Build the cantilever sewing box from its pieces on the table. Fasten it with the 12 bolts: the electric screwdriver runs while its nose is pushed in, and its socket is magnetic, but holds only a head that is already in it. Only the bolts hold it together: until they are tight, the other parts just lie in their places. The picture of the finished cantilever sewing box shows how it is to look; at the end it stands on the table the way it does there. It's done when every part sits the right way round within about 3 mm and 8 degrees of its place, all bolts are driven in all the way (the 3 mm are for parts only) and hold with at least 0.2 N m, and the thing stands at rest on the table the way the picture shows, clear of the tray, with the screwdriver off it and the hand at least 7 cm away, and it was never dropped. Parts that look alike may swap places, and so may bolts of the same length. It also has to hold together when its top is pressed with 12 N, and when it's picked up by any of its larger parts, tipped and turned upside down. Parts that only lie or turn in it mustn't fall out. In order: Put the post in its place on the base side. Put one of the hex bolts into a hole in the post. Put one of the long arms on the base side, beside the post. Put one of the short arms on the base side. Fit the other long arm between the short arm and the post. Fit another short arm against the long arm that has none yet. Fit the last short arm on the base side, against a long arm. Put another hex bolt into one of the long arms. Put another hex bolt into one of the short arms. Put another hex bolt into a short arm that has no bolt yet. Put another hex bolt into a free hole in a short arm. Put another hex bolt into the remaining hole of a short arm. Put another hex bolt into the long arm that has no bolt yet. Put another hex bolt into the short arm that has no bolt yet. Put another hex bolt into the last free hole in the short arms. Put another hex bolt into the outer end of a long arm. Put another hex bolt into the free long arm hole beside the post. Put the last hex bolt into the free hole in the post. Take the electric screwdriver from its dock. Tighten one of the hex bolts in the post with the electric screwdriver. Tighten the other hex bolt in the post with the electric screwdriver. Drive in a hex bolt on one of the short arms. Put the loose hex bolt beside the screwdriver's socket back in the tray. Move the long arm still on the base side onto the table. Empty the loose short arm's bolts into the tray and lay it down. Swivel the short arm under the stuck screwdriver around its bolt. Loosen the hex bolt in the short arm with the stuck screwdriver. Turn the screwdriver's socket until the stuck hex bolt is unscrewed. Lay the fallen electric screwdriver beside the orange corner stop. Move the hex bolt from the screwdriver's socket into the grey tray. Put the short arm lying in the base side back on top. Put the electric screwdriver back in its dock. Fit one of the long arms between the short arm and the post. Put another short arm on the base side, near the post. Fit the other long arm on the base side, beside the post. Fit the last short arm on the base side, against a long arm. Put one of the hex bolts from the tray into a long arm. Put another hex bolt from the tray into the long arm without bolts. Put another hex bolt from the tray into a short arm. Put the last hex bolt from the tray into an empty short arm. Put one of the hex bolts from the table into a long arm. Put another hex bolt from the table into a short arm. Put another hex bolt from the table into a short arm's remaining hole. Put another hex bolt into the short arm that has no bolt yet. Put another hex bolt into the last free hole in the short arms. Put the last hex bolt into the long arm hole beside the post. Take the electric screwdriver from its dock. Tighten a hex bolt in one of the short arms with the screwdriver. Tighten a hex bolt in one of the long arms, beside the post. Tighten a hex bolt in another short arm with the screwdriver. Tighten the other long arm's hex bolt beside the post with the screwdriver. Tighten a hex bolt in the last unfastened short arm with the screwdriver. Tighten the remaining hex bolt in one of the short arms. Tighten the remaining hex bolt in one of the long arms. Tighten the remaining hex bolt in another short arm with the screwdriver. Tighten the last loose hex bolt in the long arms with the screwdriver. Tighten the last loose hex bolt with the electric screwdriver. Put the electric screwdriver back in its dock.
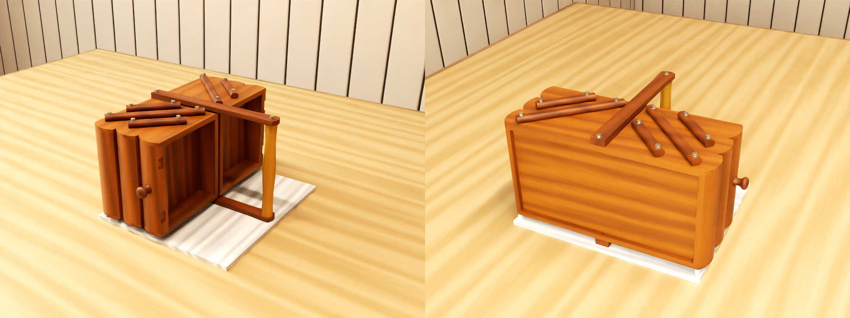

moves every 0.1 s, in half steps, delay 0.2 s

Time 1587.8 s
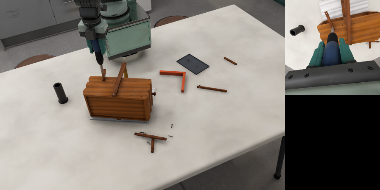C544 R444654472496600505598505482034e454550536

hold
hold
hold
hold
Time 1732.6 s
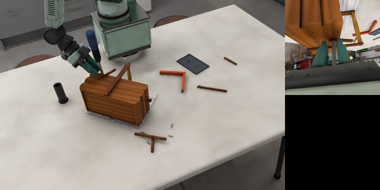C544 R438686479563575480530501596024e424567514

R510500496
R510498496
R509498497500500497500
R506500500
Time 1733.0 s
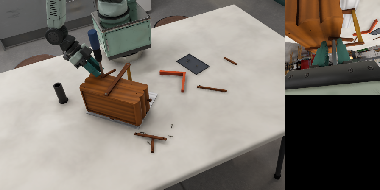C544 R440686478563575480530501595024e425567514

hold
hold
hold
Re480498513
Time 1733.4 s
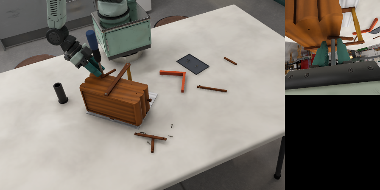C544 R441686478564574480530500595024e425567513

hold
hold
R501500499500506500500
R500500500500520500500
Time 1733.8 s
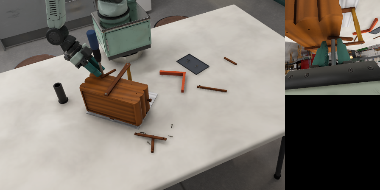C544 R441686478564574480530500595024e422567515

R500500500500530500500
R500500500500532500500
R500500503500524500500
R500500503500512500500
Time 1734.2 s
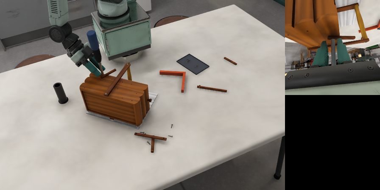C544 R441686478559574468547500588024e422565518

hold
hold
hold
hold
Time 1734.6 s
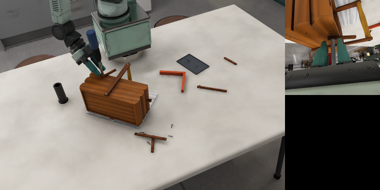C544 R441686478557574465552500585024e422564519

hold
R500498500500500500476
hold
R500500500
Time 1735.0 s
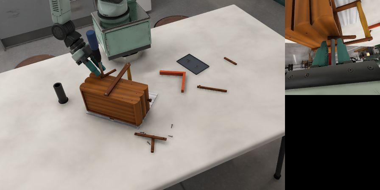C544 R441686478557574465552500585024e422564519

hold
hold
hold
hold
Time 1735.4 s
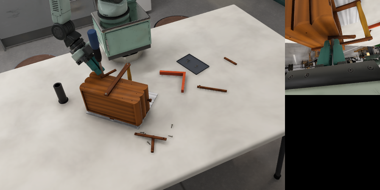C544 R441686478558574465552499585010e422564519

hold
hold
hold
hold
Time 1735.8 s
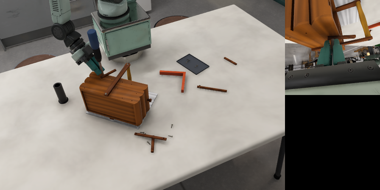C544 R441686478558574466552499585010e422564518

hold
hold
R501500499499500501500
R501500499497492503500
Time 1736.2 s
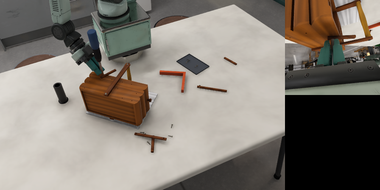C544 R441686478558574466552499585010e422564518

R500500497497476503500
R500500497499466501500
R500500497499464501500
R500500497497464500500
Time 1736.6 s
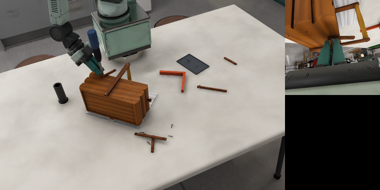C544 R441686478562575475539499592010e422566517

R500500497497464500500
R502500496497464500500
R503500497497464500500
R503500497497472500500
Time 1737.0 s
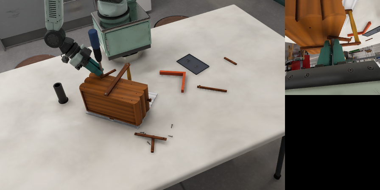C544 R441686478567574493512499599010e423569512

R501500499497486500500
hold
hold
hold
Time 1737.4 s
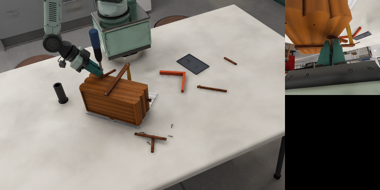C544 R441686478567574501499499600010e423571510

Re483498511
hold
R501500499497498500500
R503500497497484500500
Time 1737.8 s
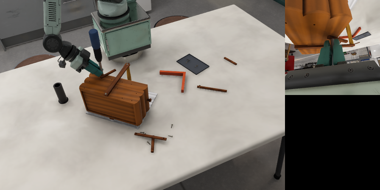C544 R441686478567574501499499600011e421571511

R501500499497470500500
R503500497497466500500
R503500497499464499500
R503500497497464500500
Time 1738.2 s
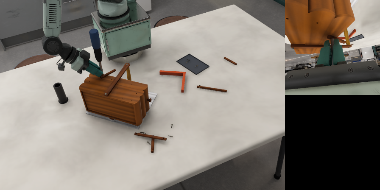C544 R441686477565574514480499598010e422573508

R503500497497464500500
R503500497497464497500
R504500499497466497500
R503500500497480500500
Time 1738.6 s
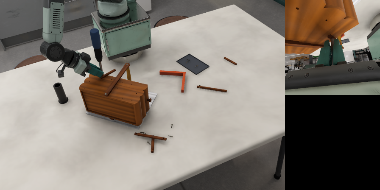C544 R441685477559574531454500589010e425576504

R503500500
R503500500499498499500
hold
Re476500509
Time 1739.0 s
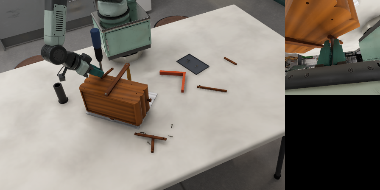C544 R441685477556575536446500584011e426577503

hold
hold
R503500500497492497500
R503500500499476499500
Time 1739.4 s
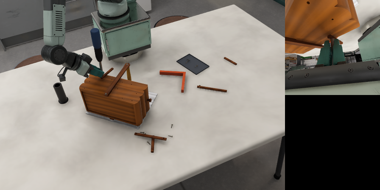C544 R441685477556575536446499584010e423577504

R504500499499466499500
R504500499499464499500
R504502499497462497500
R504502499499464496500
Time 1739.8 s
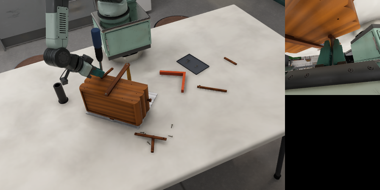C544 R441685477546575548428499570011e426580501

R504502499499464496500
R504502499497464497500
R503500500497462500500
R503500500499464499500
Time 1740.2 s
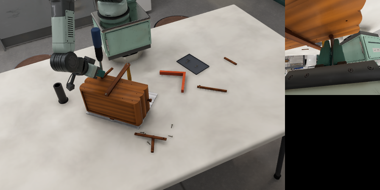C544 R441685477532574559412500547011e430582497

R503500500500474497500
hold
hold
hold
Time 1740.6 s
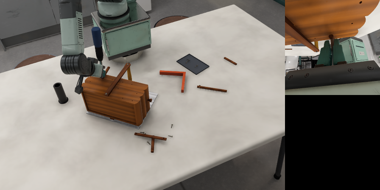C544 R442685477520574564405500530010e433583496

hold
Re469504505
hold
hold
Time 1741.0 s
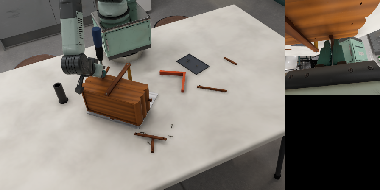C544 R442685477520574564405499530010e433583496

hold
R500500500
hold
hold
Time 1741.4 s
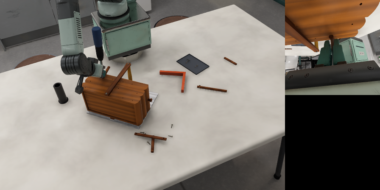C544 R442685477521574564405500531010e429584497

hold
hold
hold
hold
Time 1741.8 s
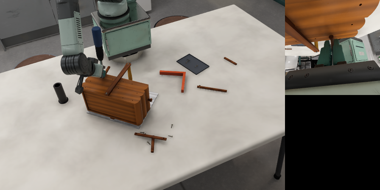C544 R442686477520574564405500530010e430584496

hold
hold
hold
hold
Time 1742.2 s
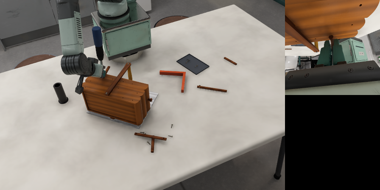C544 R442686477520574564405500530010e430584496

hold
hold
R500500500
hold
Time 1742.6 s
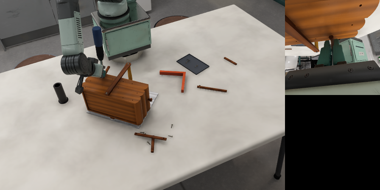C544 R442686477520575564405500530010e430584497

hold
hold
hold
hold
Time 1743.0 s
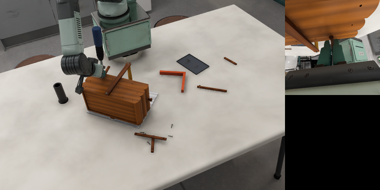C544 R442686477520574564405500530010e430584496

hold
hold
hold
hold
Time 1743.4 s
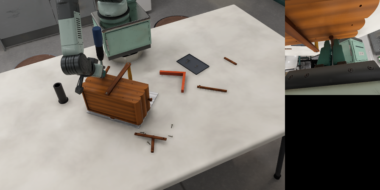C544 R442686477520574564405500530010e430584496

hold
hold
hold
hold
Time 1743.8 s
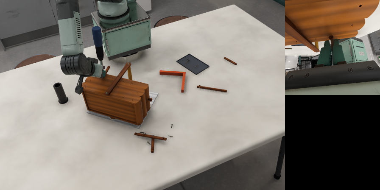C544 R442686477520574564405500530010e430584496

R500500500499500499514
R500500500499500499511
hold
hold
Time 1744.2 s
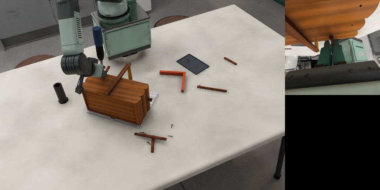C544 R442686477520575563405500530015e430584497

hold
R500500500500512500500
R499500501500526500500
R497500500500534500500
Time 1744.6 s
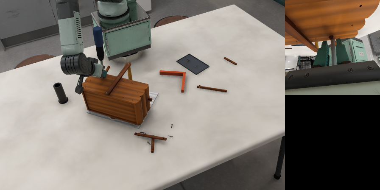C544 R442686477523575563406501534021e429583497

R499500501500536500500
R499500501500536500500
R499500501501536499500
R500500500500536500500
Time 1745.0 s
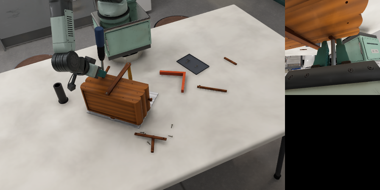C544 R441686477539575554418501557021e424582500

R500500500500536500500
R499500501500534500500
R499500501500536500500
R500498500500536500500
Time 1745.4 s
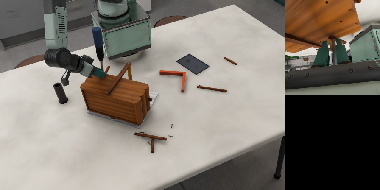C544 R441686477552574542436500577021e419579504

R499498501500536500500
R499500501500536500500
R499500501500536500500
R499500501500536500500
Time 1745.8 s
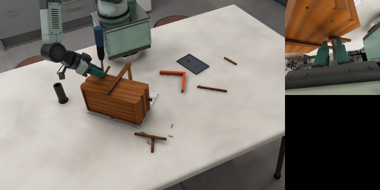C544 R441686477561574527460500592021e416576508

R500500503500536500500
R500500503499534499500
R500500500499536499500
R500500500500536500500
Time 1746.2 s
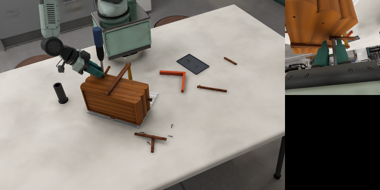C544 R441686478567574509486500599021e413573514

R499500501500536500500
R499500501500534500500
R501498501500534500500
R501498501500536500500
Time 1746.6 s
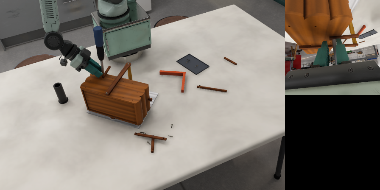C544 R441686478566574490514500599021e410569519

R499500501500536500500
R501500501500536500500
R501500501500536500500
R501500501500536500500
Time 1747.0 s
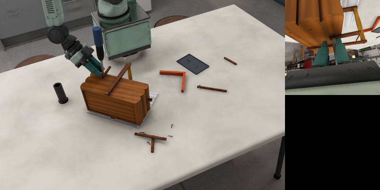C544 R441686478561574473540500592021e408567525

R500500500499534501500
R499500501500522500500
R499500501500508500500
hold
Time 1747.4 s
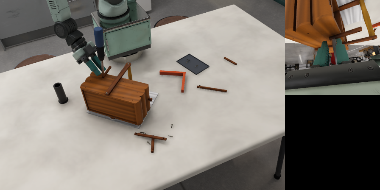C544 R441686478553574460560500580021e406565530

hold
Re373558583
hold
hold
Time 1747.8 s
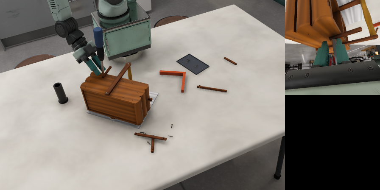C544 R442687480554575461560498580021e399568533

hold
hold
hold
hold
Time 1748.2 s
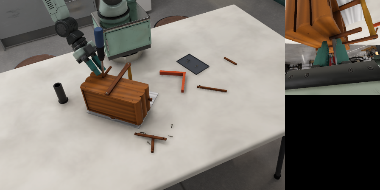C544 R441686478553574459561501580021e390572540

hold
hold
hold
hold
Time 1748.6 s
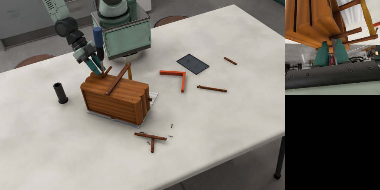C544 R441686478553574459561501580021e390573540

hold
hold
hold
hold
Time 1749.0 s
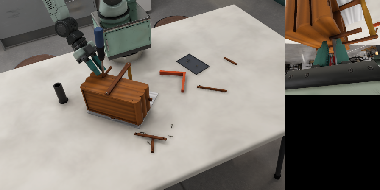C544 R441686478553574459561501580021e390573540

hold
hold
hold
hold
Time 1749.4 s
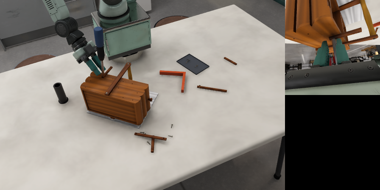C544 R441686478553574459561501580021e390572540

hold
hold
R501500501
R504500504
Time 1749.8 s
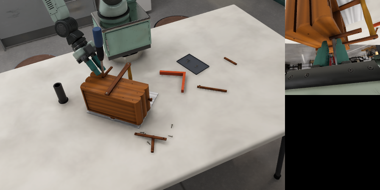C544 R441686478553574459561501580021e390573540

R505498506
hold
hold
hold
